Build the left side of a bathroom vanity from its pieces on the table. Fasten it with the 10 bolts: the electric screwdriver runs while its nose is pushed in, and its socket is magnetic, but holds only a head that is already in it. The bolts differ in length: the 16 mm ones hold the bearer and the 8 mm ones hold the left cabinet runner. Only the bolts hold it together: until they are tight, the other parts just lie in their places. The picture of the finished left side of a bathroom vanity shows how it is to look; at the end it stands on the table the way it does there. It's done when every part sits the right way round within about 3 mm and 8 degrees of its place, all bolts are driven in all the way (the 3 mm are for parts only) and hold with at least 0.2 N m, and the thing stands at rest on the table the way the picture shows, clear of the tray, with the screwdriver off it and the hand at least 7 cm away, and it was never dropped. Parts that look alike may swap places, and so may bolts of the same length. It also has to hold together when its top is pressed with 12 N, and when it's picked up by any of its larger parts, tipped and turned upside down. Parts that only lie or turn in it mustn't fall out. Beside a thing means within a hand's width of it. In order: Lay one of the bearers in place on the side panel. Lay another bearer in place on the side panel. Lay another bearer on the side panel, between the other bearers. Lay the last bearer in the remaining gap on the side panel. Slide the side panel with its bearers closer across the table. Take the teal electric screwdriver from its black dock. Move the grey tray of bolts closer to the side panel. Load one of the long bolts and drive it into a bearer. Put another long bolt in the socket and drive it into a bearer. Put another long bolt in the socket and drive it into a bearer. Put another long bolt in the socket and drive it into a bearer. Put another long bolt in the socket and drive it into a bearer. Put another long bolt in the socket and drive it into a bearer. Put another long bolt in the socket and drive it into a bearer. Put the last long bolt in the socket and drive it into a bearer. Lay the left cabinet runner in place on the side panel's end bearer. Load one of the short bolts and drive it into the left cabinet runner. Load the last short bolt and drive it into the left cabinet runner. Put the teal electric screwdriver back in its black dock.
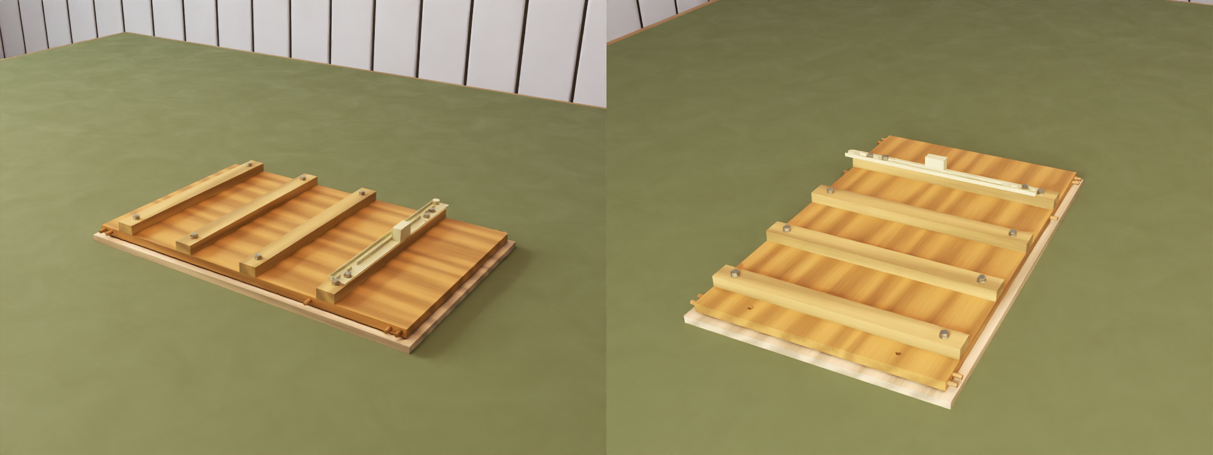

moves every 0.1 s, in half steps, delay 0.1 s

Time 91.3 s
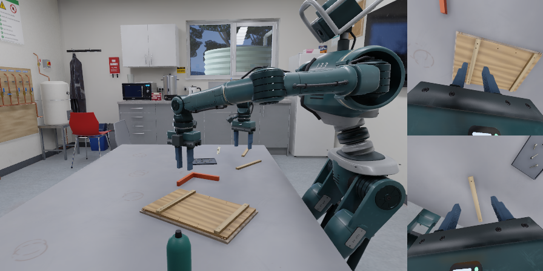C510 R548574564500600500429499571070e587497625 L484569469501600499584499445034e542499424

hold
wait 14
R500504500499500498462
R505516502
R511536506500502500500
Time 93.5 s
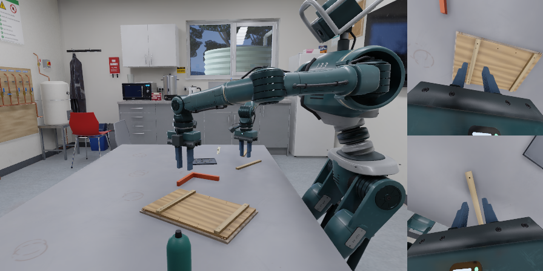C510 R552589567501600500430500572032e589503625 L484569469501600499584499445034e542499424

R510544502e494512496
R502530499
R498518501
R500512500
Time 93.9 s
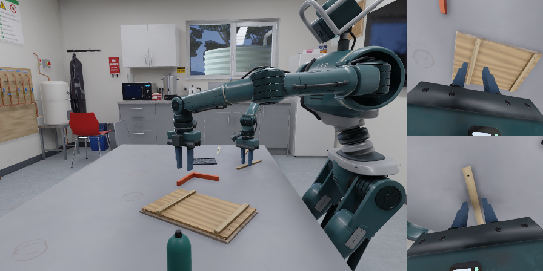C510 R553597568500600500430500572032e588505624 L484569469501600499584499445034e542499424

R500506500500502500500
hold
hold
R500500500500500500468
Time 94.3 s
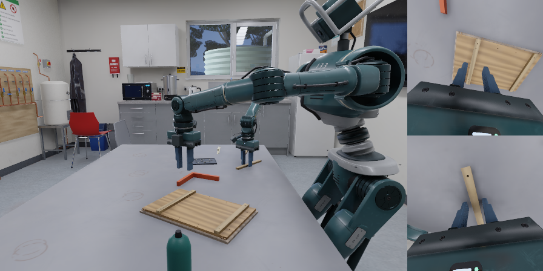C510 R553598568500600500431500572032e587506624 L484569469501600499584499445034e542499424

hold
hold
hold
hold
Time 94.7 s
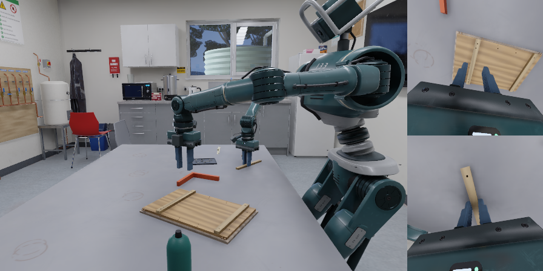C510 R553598568500600500431500572015e587506624 L484569469501600499584499445034e542499424

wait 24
R500494500 L505496498500498500500
R502486499 L516488493500494500500
R502470499 L531476482501488502500
R501452502 L549466472500482500500e520468437
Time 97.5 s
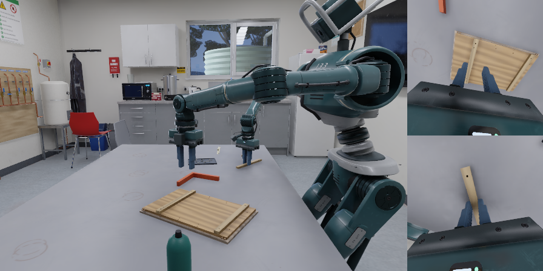C510 R554594568500600500431500572015e589504625 L487566467500600499586500449034e543497418

R496442495 L560458463500478500500
R489446485500498500500 L565450458500476500500
R477460467500496500500 L568450457501476497500
R461472447500494500500 L567448459501476497500
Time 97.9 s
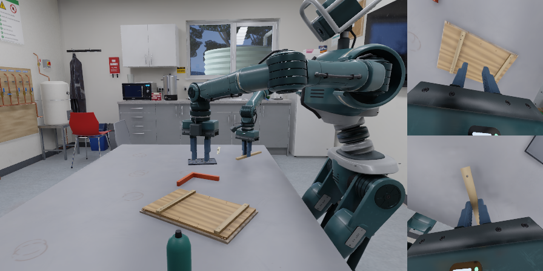C510 R551583564500600500430500571015e587500624 L501556459500600499594500465034e550490402

R453484433500492500500 L568450461499474498500
R448488427500492500500 L569448463500474500500
R447490425500492500500e423498440 L569448463500474500500
R447490425500490500500 L570448460499474498500e553476451
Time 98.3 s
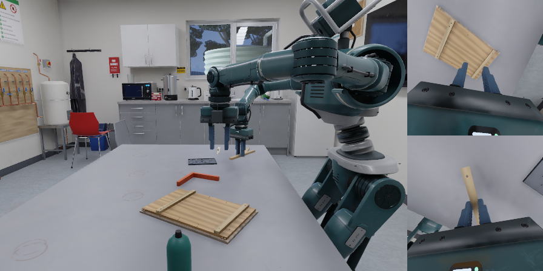C510 R540580549501600500426500567015e571501613 L516545450499600499599500484034e561485389

R445490426500490500500 L568448461501476497500
R444488428498492501500 L563448466501478497500
R447490429499492503500 L553458470499480498500
R449494429501492502500 L536472478499486498500
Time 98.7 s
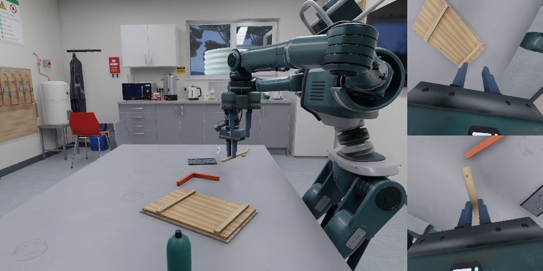C510 R529578533500600500422500562015e558501599 L530535443500600499600500501034e572482380

R447492425500492500500 L520484487499492498500
R445492426498490501500e461498421
R446490427498490501500 L502498499
R448490431501492502500
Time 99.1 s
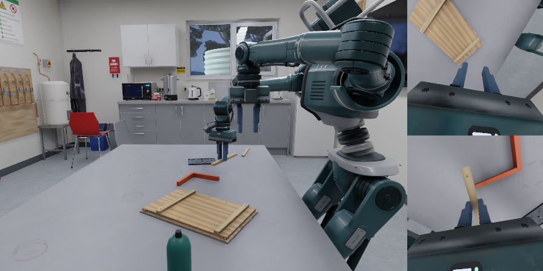C510 R517576517501600500417501556015e550502581 L532532441501600499600500504034e574481378

R455494441501494502500
R466496458
R481498476498498501500
R492498491
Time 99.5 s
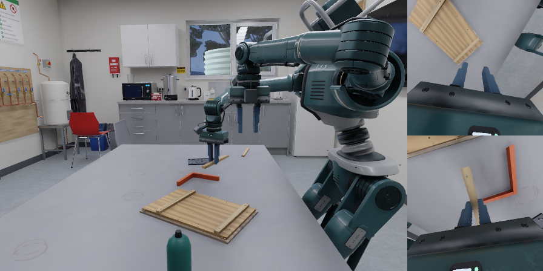C510 R510575507500600500416500554015e547503570 L532533441501600499600499504034e574481378

hold
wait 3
B500501500
B500505500
B500509500
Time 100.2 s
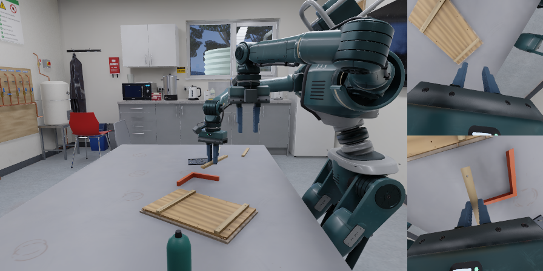C510 R509575506500600500416500554015e547503569 L532532441501600499600499504034e574481378

B500513500
B500517499
B500521499
B501525500
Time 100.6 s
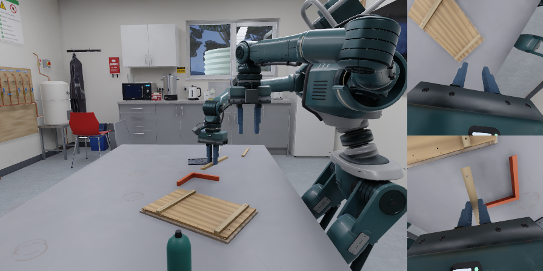C510 R509575500500600500416500554015e547503562 L532532435501600499600499504034e573481371

B501528500
B500530499
B500532499
B500534499
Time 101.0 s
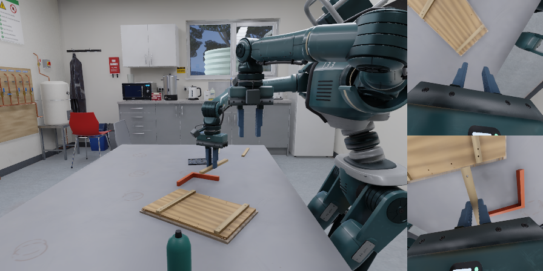C510 R508575488500600500416500554015e546503549 L531533422501600499600499504034e572481358

B501536499
B501538499
B500538499
B500538499
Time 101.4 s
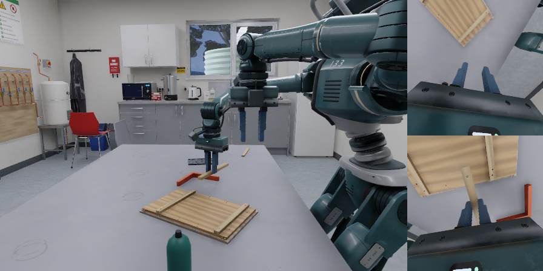C510 R507575472500600500416500554015e545503533 L530533406501600499600499504034e571481342

B500537500
B501537500
B501535499
B500534499
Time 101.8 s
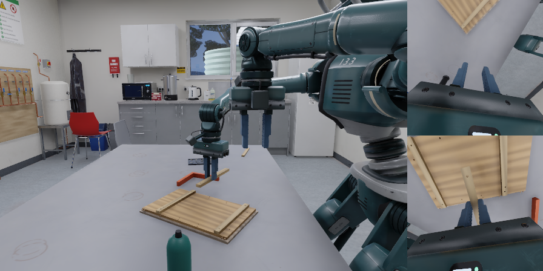C510 R506575456500600500416500554015e544503517 L529533390501600499600499503034e569481326

B500531499
B500529499
B500526499
B500523500
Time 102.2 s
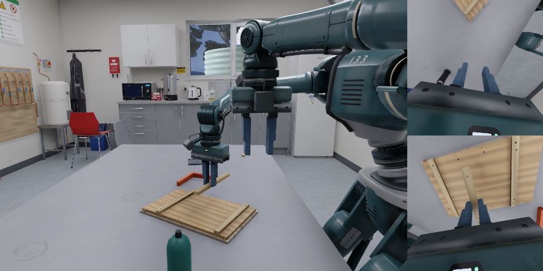C510 R505575443500600500416500555015e544503505 L528533377501600499600499503034e568481313

B501518500
B501515500
B500511500
B500507500
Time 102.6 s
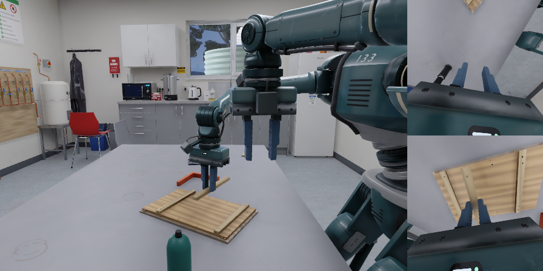C510 R505575436500600500416500555015e543503498 L527533370501600499600499503034e568481306

hold
hold
hold
hold
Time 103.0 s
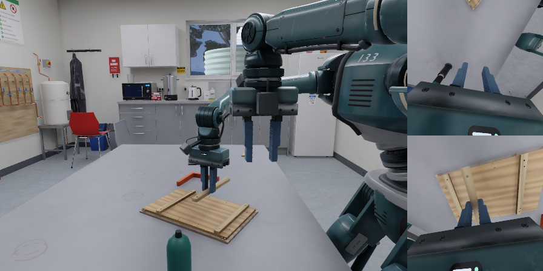C510 R504575435500600500416500555015e543503497 L527533369501600499600499503034e568481306

hold
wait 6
R500502500
R501512502
R499526503
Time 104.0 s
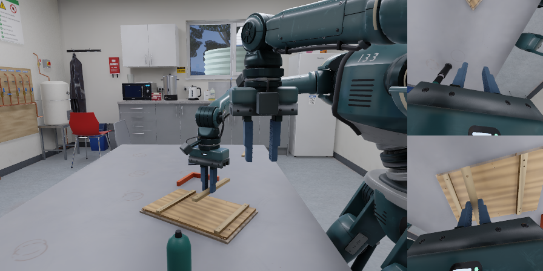C510 R504575435500600500416500555015e543503497 L527533369501600499600499503034e568481306

R500542504
R501550506500498500500
R500542504
R500528500
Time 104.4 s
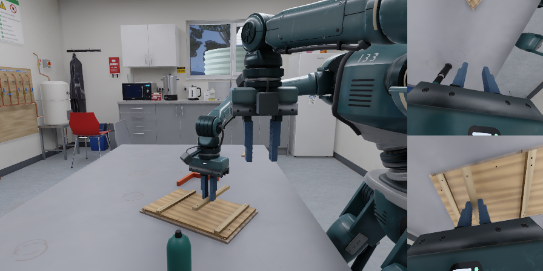C510 R504584436500600500416500554015e543508496 L527533369501600499600499503034e568481306

hold
hold
hold
hold
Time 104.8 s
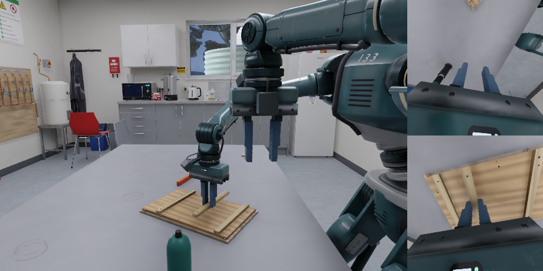C510 R505587436500600500416500554015e543509496 L527533369501600499600499503034e568481306

R500500500
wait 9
R500504500
R502514499
R502522499500502500500
R501526497
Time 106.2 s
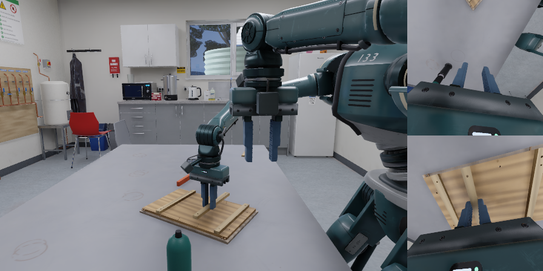C510 R505589435500600500416500554015e544510495 L527533369501600499600499503034e568481306

R501524497
R502516499
R502508499
R501506497
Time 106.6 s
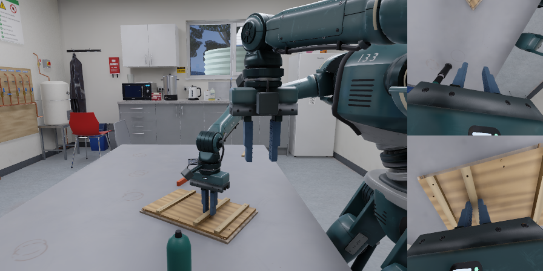C510 R505593435500600500416500555015e544512494 L527533369501600499600499503034e568481306

R499504498
hold
R500502500
R504502500500500500500
R503502503
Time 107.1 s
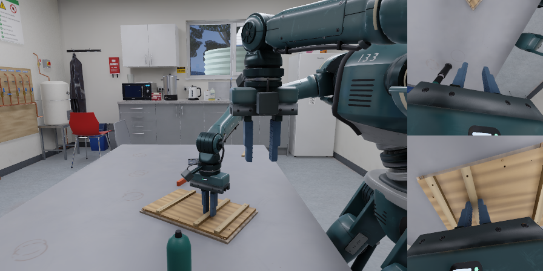C510 R505594435500600500416500555015e544513494 L527533369501600499600499503034e568481306

hold
R502502504
R501502502
R500504500
R501502497
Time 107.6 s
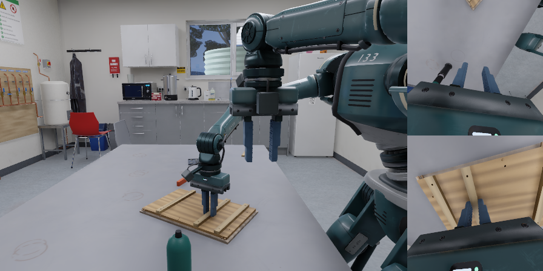C510 R505594435500600500416500555015e544513494 L527532369501600499600499503034e568481306

R504504498
R504504500
R503504501
R501506502499500498500
hold
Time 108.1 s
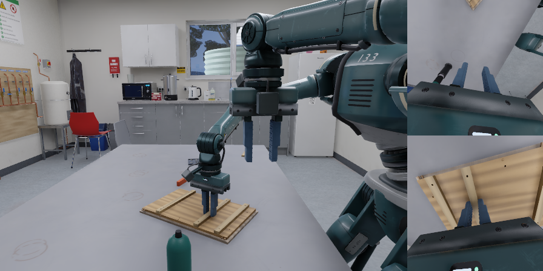C510 R505594435500600500416500555015e544513494 L527533368501600499600499503034e568481306

R501508502
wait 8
R501506502
R501506502500500500519
R501504502
hold
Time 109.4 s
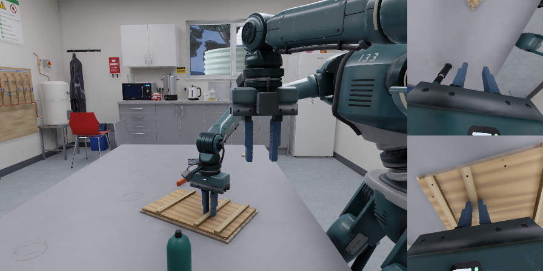C510 R505594435501600500416500555022e544513494 L527533368501600499600499503034e568482306

hold
hold
hold
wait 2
R500496500
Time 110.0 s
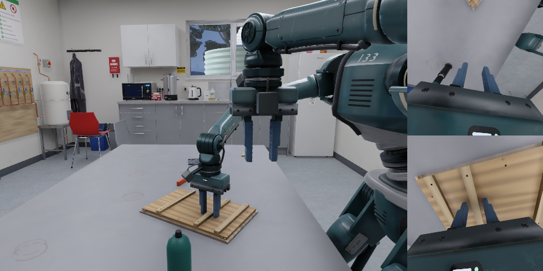C510 R505594435500600500416500555034e544513494 L527532369501600499600499503034e568481306

R499482498
R498464495
R496444491
R494430485
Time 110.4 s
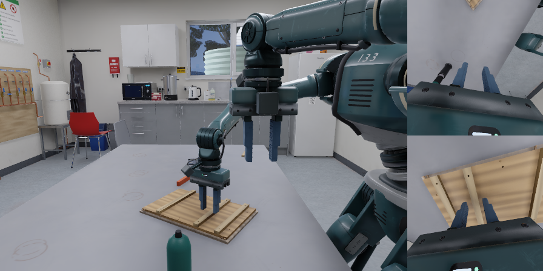C510 R505587434500600500416500555034e543509495 L527533369501600499600499503034e568481306

R488424483
R486426482
R487442486
R493462490
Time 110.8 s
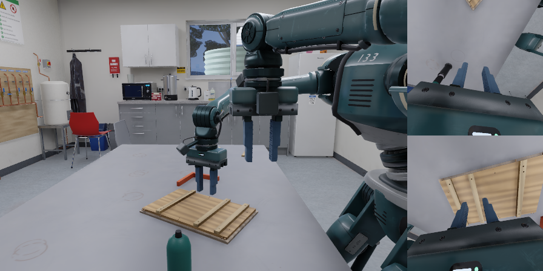C510 R502572431500600500416500555034e542502493 L527533368501600499600499503034e568481306

R495482493
R497494499
hold
hold
hold
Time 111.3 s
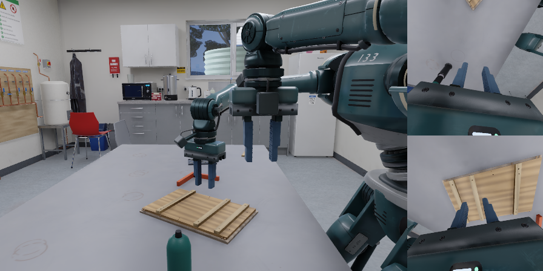C510 R502569430500600500416500555034e542501492 L527533369501600499600499503034e568481306

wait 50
B500499500
B498496500
B496490500
B494484500
B493479500
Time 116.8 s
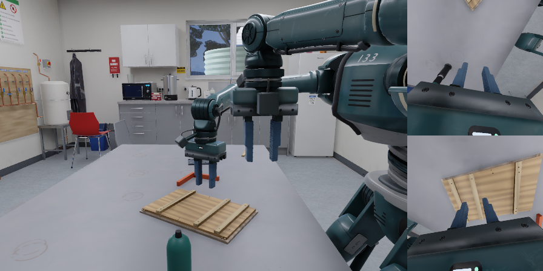C510 R503569433500600500416500555034e544501496 L528533371501600499600499503034e569481309

R500500500 B491475500
B489472500
B488469500
B487466500
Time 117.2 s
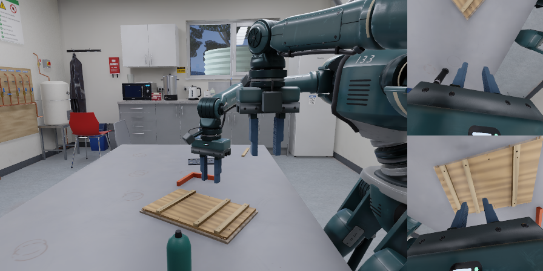C510 R508569444500600500416500555034e549501508 L533533382501600499600499503034e575481321

B487464500
B487464500
B487465500
B487465501
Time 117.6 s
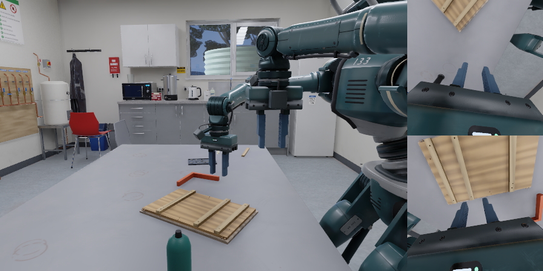C510 R514569459500600500416500555034e555501523 L540532398501600499600499503034e581481336

B488467501
B489470500
B490474500
B492478500
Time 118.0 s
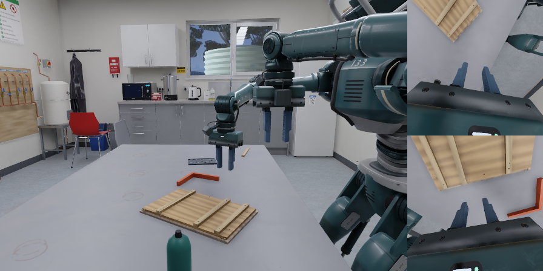C510 R520569473500600500416500555034e561501536 L546532411501600499600499503034e587481349

B493483500
B495487500
B497493500
hold
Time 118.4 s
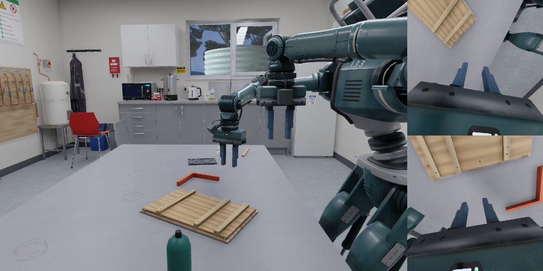C510 R524569479500600500416500555034e564501542 L549532418501600499600499503034e590481355

hold
hold
hold
hold
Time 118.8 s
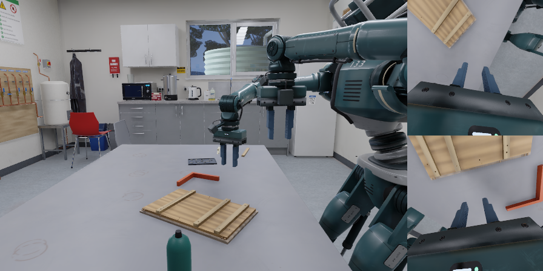C510 R524569479500600500416500555034e564501542 L549533418501600499600499503034e590481355

hold
hold
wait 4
R502500504500500500536
R505500517
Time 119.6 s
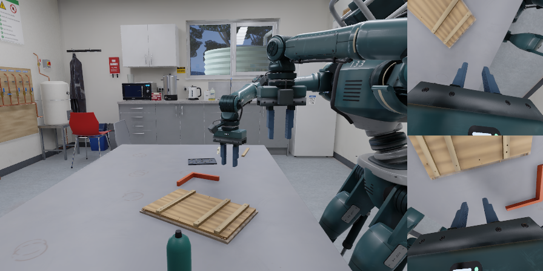C510 R524569480501600500416500555034e564501542 L549533418501600499600499503034e590481355

R509500535500498500500
R514504562500496500500
R520506581500496500500
R523504592500496500500
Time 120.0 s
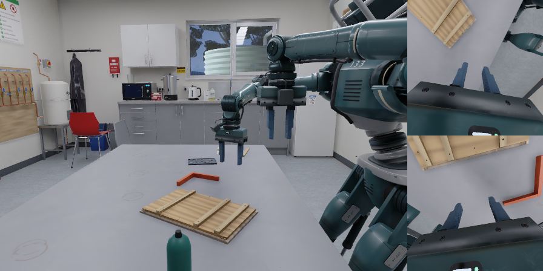C510 R527570492500600500415500553070e566500554 L549533418501600499600499503034e590481355

R524502594500494500500
R523502597
R522504600499496498500
R522506600501494497500
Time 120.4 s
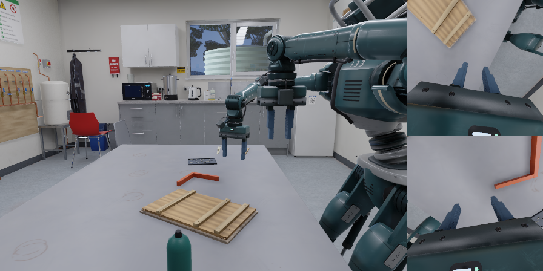C510 R532571513500600499413500550070e575499573 L549533418501600499600499503034e590481355

R523506597502494499500
R523506597500496500500
R522504600500496500500
R526504598500494500500e560490557
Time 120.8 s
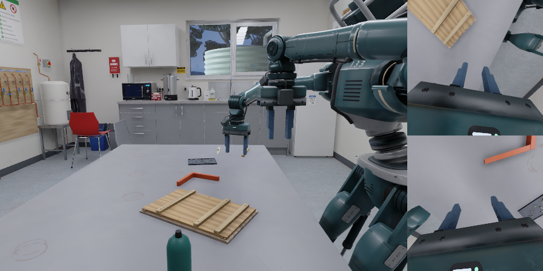C510 R537572535500600500411500546070e587499588 L549533418501600499600499503034e590481355

R528502595502494499500
R524502594502496499500
R520504596499496498500
R521504598499496498500
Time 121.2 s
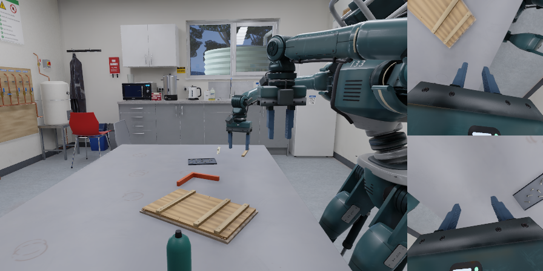C510 R542572556500600500410500543070e601498598 L549533418501600499600499503034e590481355

R523502597500494500500
R523500597
R524500599502496499500
R525504596502494499500
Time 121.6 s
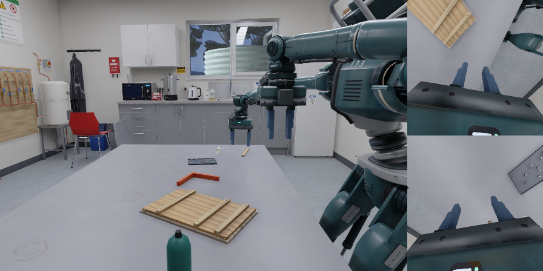C510 R547573577500600500408500539070e614498605 L549533418501600499600499503034e590481355

R527506595500494500500
R526506594500496500500
R526506594500496500500
R527504595500496500500
